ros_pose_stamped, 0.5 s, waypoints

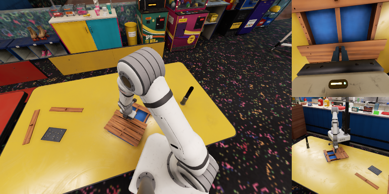R 227 412 58, 0 1 -100, -8 -100 -1, 7. Base. Head 22 55. Camera -10 178 785, 53 22 -82, 38 -92 0
pose: {position: {x: 0.2268, y: 0.4122, z: 0.0583}, orientation: {x: -0.999, y: 0.040, z: -0.002, w: 0.005}}
gripper: {position: 0.0067}
base: {forward: 0.0000, left: 0.0000, turn_left: 0.000}
head: {pan: 0.391, tilt: 0.959}

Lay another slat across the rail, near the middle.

pose: {position: {x: 0.2272, y: 0.4106, z: 0.0481}, orientation: {x: -0.999, y: 0.040, z: -0.002, w: 0.005}}
gripper: {position: 0.0000}
base: {forward: 0.0001, left: 0.0000, turn_left: 0.000}
head: {pan: 0.390, tilt: 0.958}
